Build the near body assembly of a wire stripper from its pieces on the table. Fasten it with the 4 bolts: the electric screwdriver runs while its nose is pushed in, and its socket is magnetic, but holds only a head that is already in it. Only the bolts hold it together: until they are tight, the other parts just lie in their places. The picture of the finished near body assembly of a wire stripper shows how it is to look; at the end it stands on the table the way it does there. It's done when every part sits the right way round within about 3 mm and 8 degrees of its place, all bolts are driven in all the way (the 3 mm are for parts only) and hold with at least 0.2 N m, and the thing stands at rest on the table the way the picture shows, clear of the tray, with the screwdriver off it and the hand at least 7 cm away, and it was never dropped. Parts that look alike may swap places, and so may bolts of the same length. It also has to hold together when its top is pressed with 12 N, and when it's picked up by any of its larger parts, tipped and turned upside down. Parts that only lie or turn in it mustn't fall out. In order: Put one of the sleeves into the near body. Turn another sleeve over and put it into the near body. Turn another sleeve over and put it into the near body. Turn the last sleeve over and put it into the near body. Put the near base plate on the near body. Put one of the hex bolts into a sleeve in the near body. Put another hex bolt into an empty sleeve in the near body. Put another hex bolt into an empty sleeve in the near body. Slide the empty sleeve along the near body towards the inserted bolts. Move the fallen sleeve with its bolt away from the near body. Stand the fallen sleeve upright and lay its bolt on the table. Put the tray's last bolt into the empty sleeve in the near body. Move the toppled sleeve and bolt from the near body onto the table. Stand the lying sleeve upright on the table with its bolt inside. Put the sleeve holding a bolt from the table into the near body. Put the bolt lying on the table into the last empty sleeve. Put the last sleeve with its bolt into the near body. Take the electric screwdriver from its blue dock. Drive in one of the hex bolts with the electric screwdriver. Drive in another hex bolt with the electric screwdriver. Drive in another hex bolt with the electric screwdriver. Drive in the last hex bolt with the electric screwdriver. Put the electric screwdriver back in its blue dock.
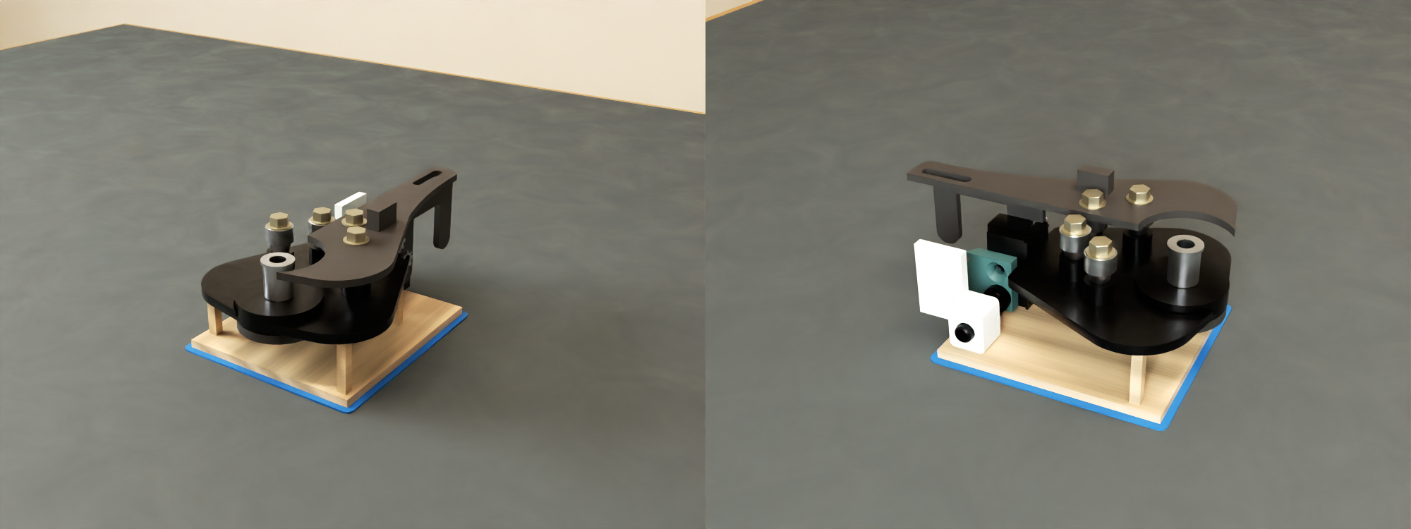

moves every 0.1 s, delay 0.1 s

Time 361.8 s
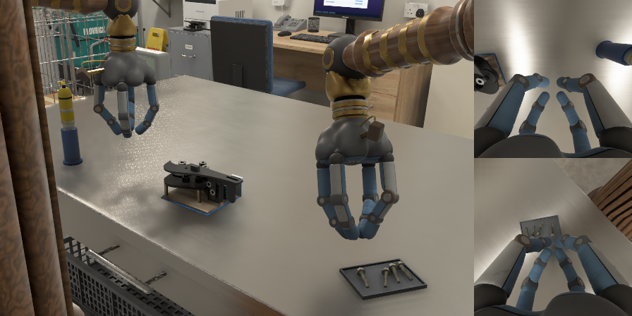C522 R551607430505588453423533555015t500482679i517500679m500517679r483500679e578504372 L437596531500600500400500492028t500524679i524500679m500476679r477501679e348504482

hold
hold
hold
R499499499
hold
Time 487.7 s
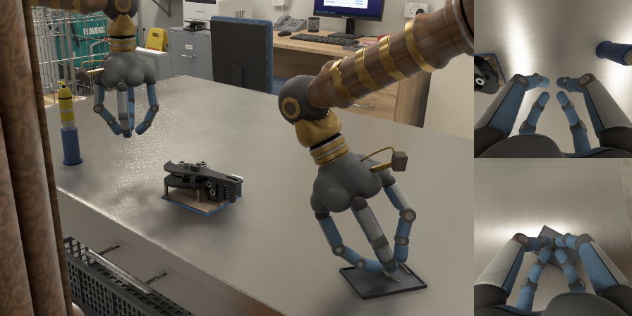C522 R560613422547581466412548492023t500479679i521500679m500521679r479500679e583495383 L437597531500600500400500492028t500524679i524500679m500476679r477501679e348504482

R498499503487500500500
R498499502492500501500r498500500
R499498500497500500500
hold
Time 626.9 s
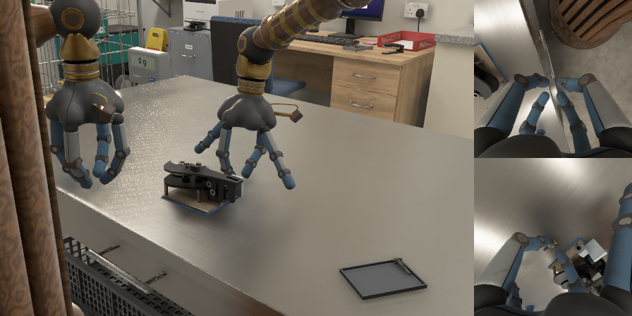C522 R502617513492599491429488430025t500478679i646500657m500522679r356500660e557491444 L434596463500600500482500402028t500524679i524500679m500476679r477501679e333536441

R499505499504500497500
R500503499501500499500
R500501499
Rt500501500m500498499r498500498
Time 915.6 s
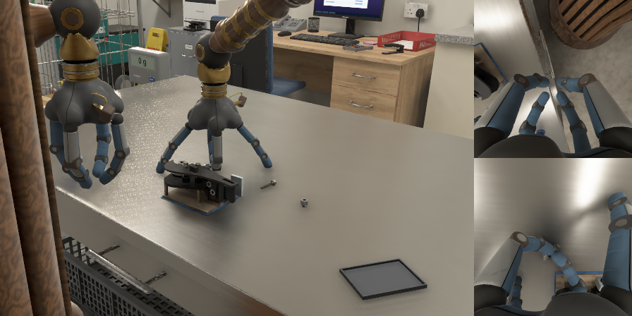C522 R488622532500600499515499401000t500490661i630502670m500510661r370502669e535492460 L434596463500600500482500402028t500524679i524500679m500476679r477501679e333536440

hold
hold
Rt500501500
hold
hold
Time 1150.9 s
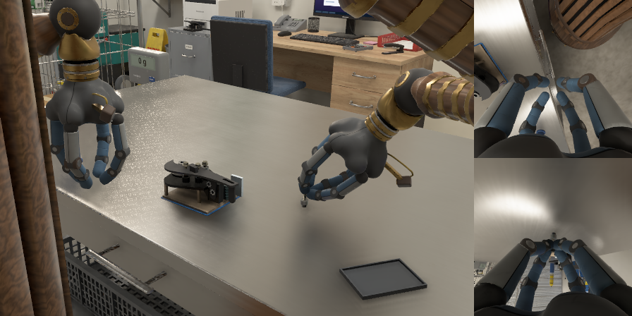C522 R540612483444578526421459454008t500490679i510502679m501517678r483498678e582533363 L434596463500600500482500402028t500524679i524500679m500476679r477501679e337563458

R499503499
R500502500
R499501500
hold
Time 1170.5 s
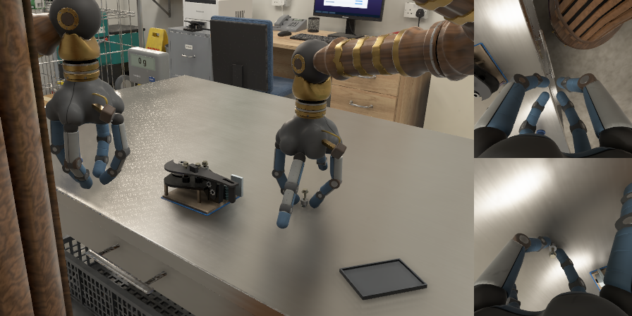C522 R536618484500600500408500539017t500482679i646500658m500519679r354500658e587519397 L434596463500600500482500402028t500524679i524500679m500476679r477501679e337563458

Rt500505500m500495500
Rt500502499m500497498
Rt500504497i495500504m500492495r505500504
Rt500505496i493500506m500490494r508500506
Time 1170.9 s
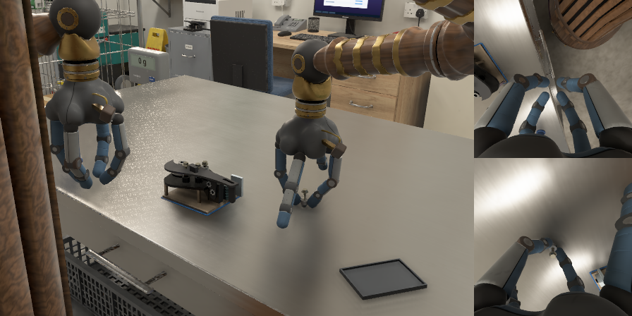C522 R536618484500600500408500539013t500485680i646500658m500517680r354500658e587519397 L434596463500600500482500402028t500524679i524500679m500476679r477501679e337563458

Rt500507496i492500506r508500506
Ri492500506r508500506
Ri492500506r508500506
Ri492500505r508500505
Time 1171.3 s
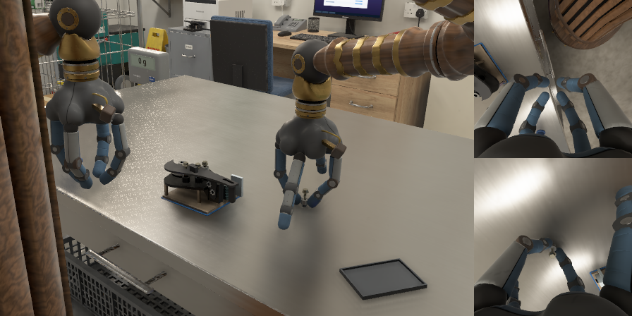C522 R536618484500600500408500539011t500485679i636500665m500516679r364500665e587519397 L434596463500600500482500402028t500524679i524500679m500476679r477501679e337563458

Ri492500505r508500505
Ri492500505r508500505
Ri492500505r508500505
R499498500i491500505r509500505
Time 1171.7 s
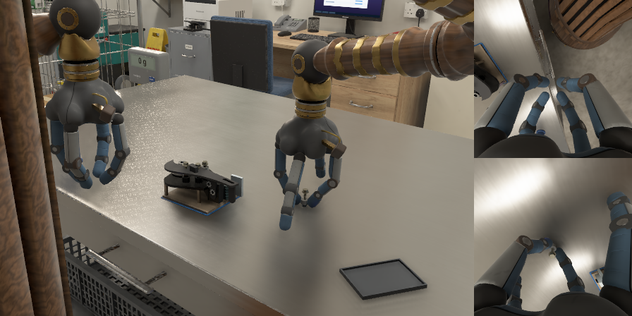C522 R536618484500600500408500539011t500485679i627500671m500516679r374500671e587519397 L434596463500600500482500402028t500524679i524500679m500476679r477501679e337563458

R499495500i491500504r509500504
R499492500i493500503r507500503
R499492500
R499492500i498500501
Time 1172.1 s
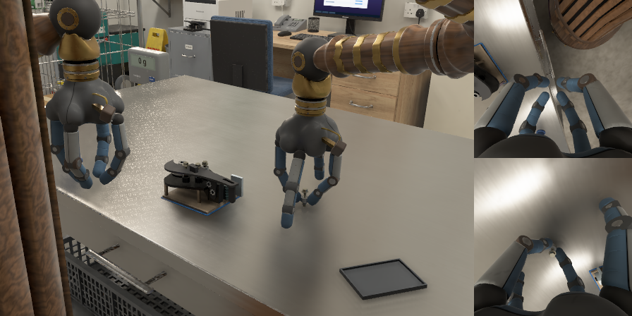C522 R536616484500600500408500539011t500485679i617500676m500516679r383500676e587518398 L434596463500600500482500402028t500524679i524500679m500476679r477501679e337563458

R499492500
R500490500
R500488499
R499487498
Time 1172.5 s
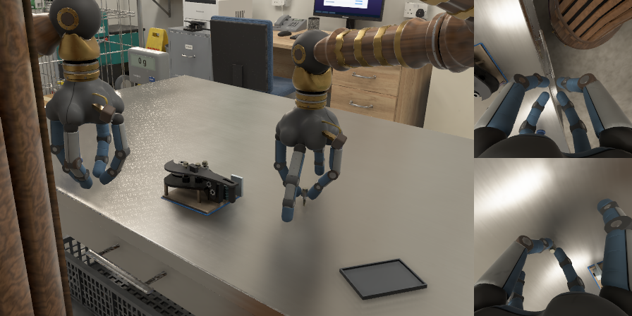C522 R536612485500600500408500539011t500485678i616500677m500516679r384500677e588516397 L434596463500600500482500402028t500524679i524500679m500476679r477501679e337563458

hold
R499497499
hold
hold
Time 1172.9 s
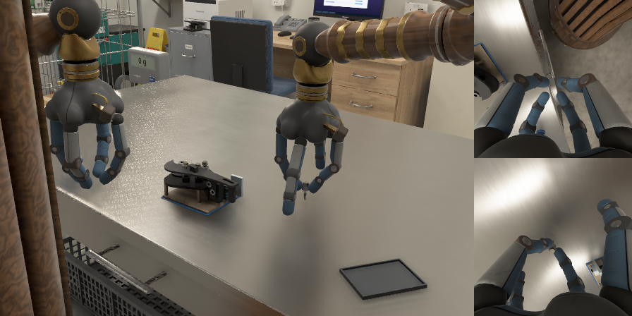C522 R536610484500600500408500539011t500485678i616500677m500516679r384500677e588515397 L434596463500600500482500402028t500524679i524500679m500476679r477501679e337563458

hold
R498494500
R497485500
R498473500
R500462500e506479504
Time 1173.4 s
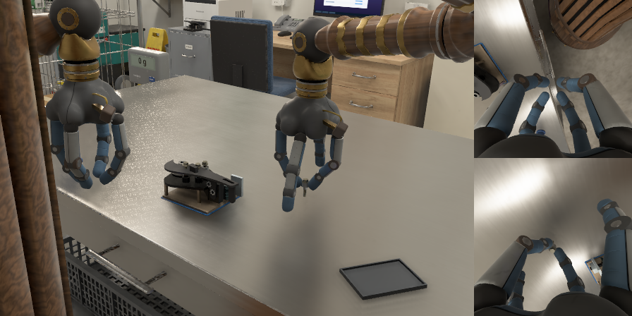C522 R536606485500600500408500539011t500485678i616500677m500516679r384500677e589513397 L434596463500600500482500402028t500524679i524500679m500476679r477501679e337563458

R497456501
R490456503
R478466507
R465481512
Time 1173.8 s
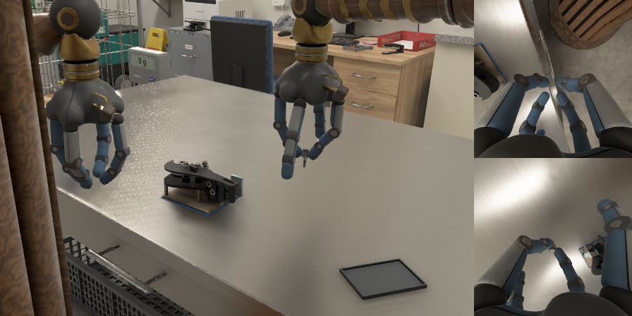C522 R534588486501600501408500540011t500485678i616500677m500516679r384500677e591504401 L434596463500600500482500402028t500524679i524500679m500476679r477501679e337563458

R456493514499500500500e488501541
R454497514
R454497514
R453497513
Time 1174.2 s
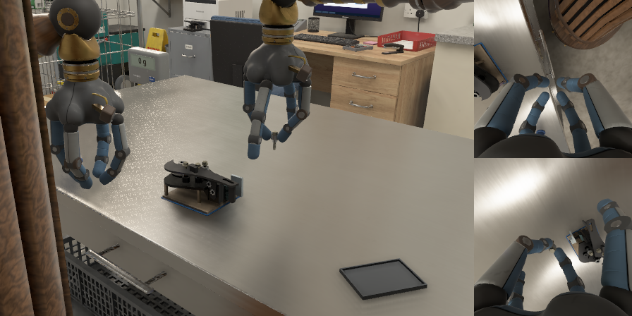C522 R515584492501600500408501540011t500485678i616500677m500516679r384500677e585506418 L434596463500600500482500402028t500524679i524500679m500476679r477501679e338564458

R453499513e478506540
R451499515
R451500516
R452502515
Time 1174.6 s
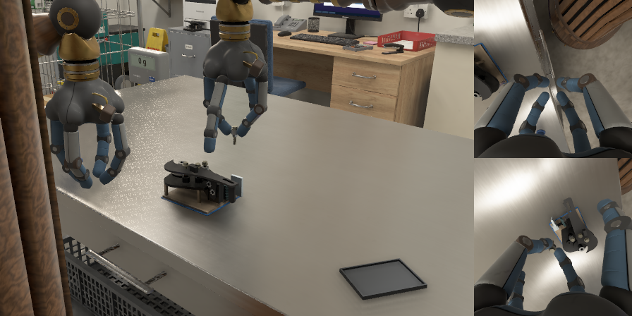C522 R494584498501600500408501540011t500485678i616500677m500516679r384500677e573509436 L434596463500600500482500402028t500524679i524500679m500476679r477501679e338563458

R464507510e477507528
R482515504
R495520500
R500519499
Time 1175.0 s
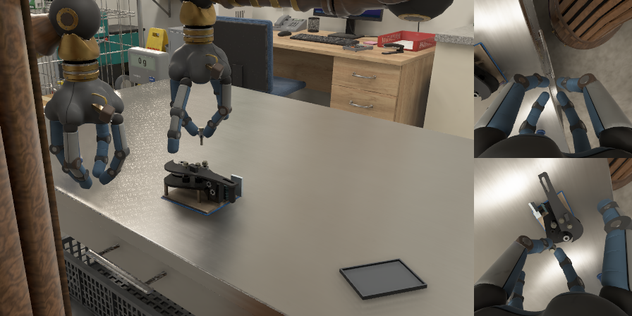C522 R481589502501600499408501540011t500485678i616500677m500516679r384500677e566512443 L434596463500600500482500402028t500524679i524500679m500476679r477501679e338564458

R500513499
R500505499
hold
hold
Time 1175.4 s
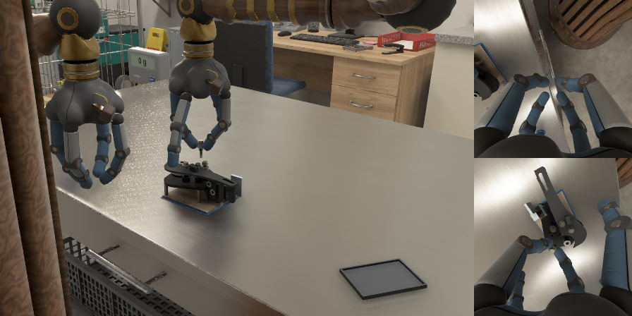C522 R482594502500600500408500540011t500485678i616500677m500516679r384500677e566515442 L434596463500600500482500402028t500524679i524500679m500476679r477501679e338564458

hold
hold
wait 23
Rm501491496
hold
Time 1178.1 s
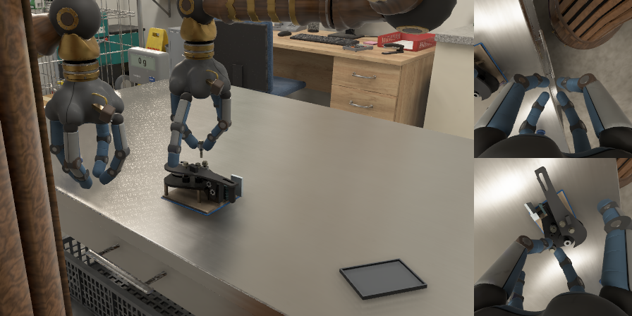C522 R482594502500600500408500540011t500485678i616500677m500516679r384500677e566515442 L434596463500600500482500402028t500524679i524500679m500476679r477501679e338564458

hold
Rm500491495
hold
hold
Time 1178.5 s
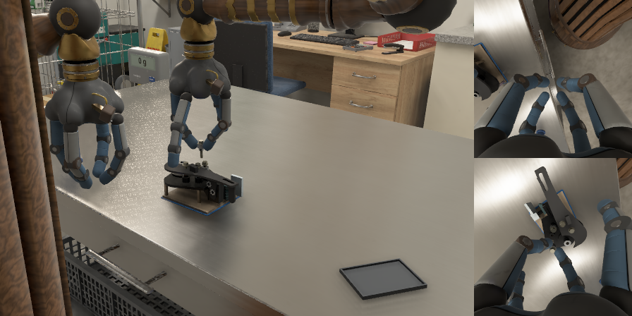C522 R482594502500600500408500540011t500485678i616500677m501516679r384500677e566515442 L434596463500600500482500402028t500524679i524500679m500476679r477501679e338564458

hold
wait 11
Rm499491495
hold
hold
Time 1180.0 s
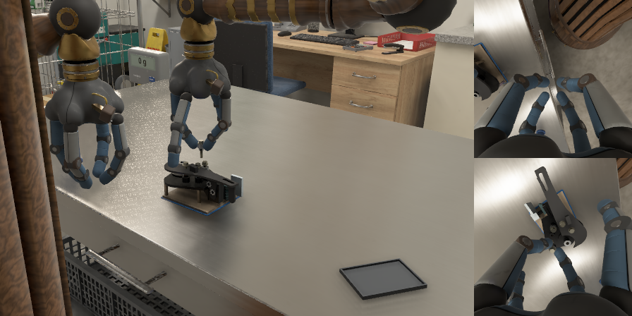C522 R482594502500600500408500540011t500485678i616500677m500516679r384500677e566515442 L434596463500600500482500402028t500524679i524500679m500476679r477501679e338564458

Rm501491496
hold
hold
Rm500491495
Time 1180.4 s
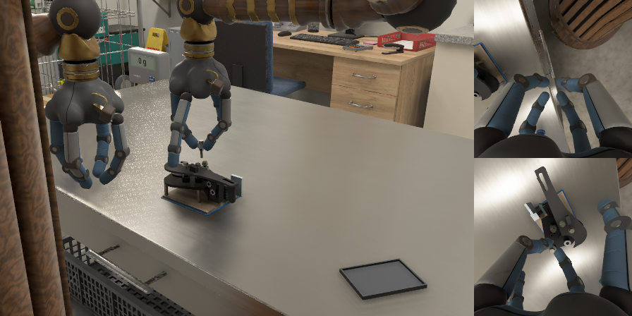C522 R482594502500600500408500540011t500485678i616500677m500516679r384500677e566515442 L434596463500600500482500402028t500524679i524500679m500476679r477501679e338564458

hold
hold
hold
hold
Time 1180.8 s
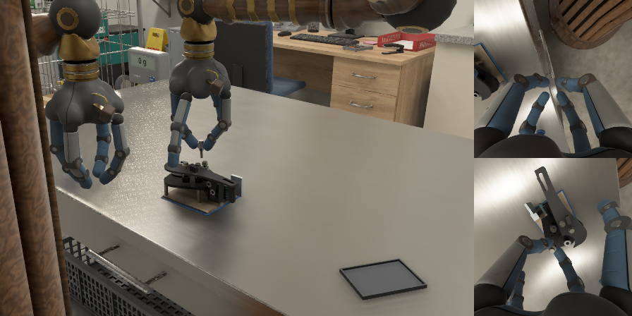C522 R482594502500600500408500540011t500485678i616500677m500516679r384500677e566515442 L434596463500600500482500402028t500524679i524500679m500476679r477501679e338564458

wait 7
R499500499
R500504497
R500507496
R500507497
R500507499
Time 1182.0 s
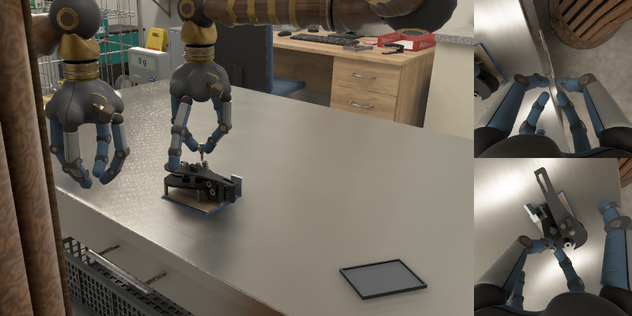C522 R482596501500600500408500540011t500485678i616500677m500516679r384500677e566516441 L434596463500600500482500402028t500524679i524500679m500476679r477501679e338564458

R500507500
R500506500
hold
hold
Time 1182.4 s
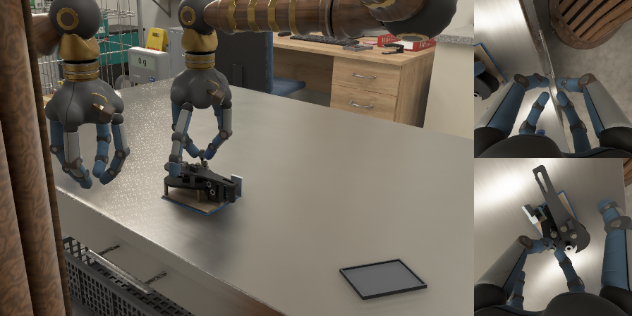C522 R482600501500600500408500540011t500485678i616500677m500516679r384500677e566517441 L434596463500600500482500402028t500524679i524500679m500476679r477501679e338564458

R499499499
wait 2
R499500499
hold
R499500499
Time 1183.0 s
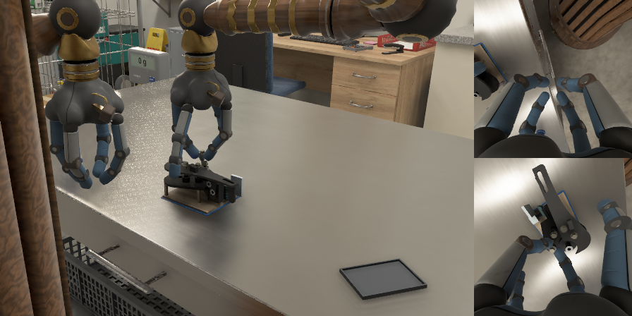C522 R482600501500600500408500540011t500485678i616500677m500516679r384500677e566518441 L434596463500600500482500402028t500524679i524500679m500476679r477501679e338564458

hold
hold
hold
Rm500491495
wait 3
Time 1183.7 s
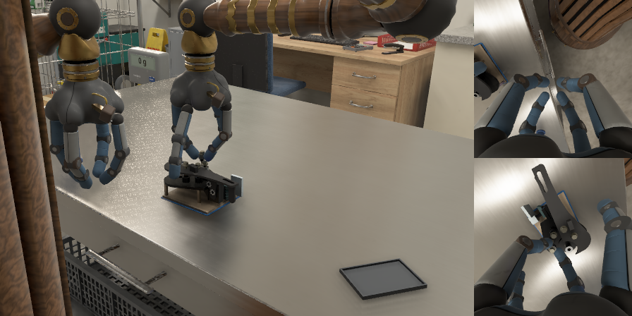C522 R482600501500600500408500540011t500485679i616500677m500516679r384500677e566518441 L434596463500600500482500402028t500524679i524500679m500476679r477501679e338564458

hold
hold
Rt500506497
hold
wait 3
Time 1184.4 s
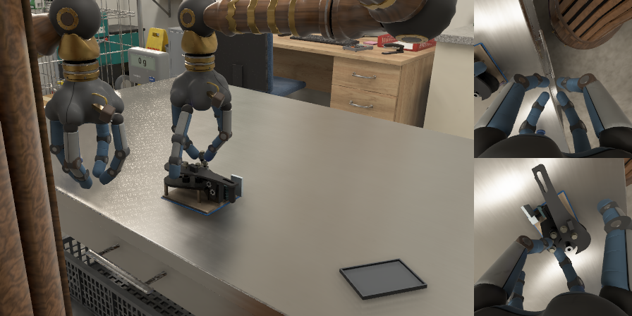C522 R482600501500600500408500540011t500485679i616500677m500516679r384500677e566518441 L434596463500600500482500402028t500524679i524500679m500476679r477501679e338564458

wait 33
Rm501492496
hold
hold
hold
hold
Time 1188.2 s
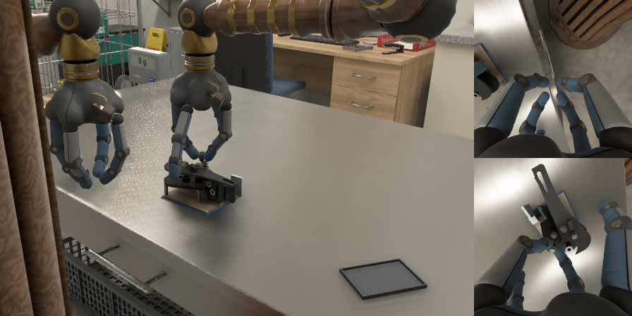C522 R482600501500600500408500540011t500485679i616500677m501516679r384500677e566518441 L434596463500600500482500402028t500524679i524500679m500476679r477501679e338564458

Rm500491496
hold
Rm499491495
hold
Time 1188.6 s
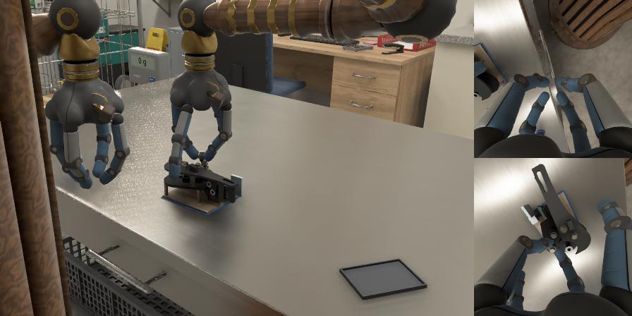C522 R482600501500600500408500540011t500485679i616500677m501516679r384500677e566518441 L434596463500600500482500402028t500524679i524500679m500476679r477501679e338564458

hold
R499500499502500500500
R499500499503500499500
R500499498m501491496
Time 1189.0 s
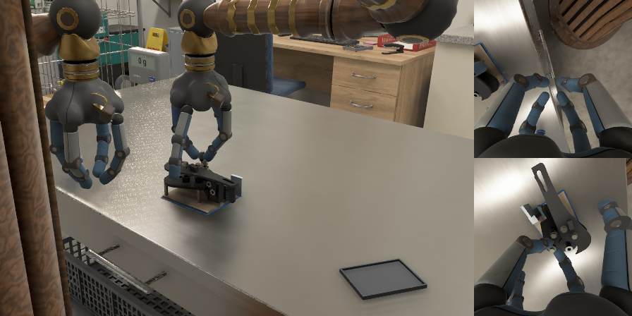C522 R482600501501600502408500540011t500485679i616500677m500516679r384500677e566518440 L434596463500600500482500402028t500524679i524500679m500476679r477501679e338564458

R500498499502500500500
Re500497500
Rm500491495
hold
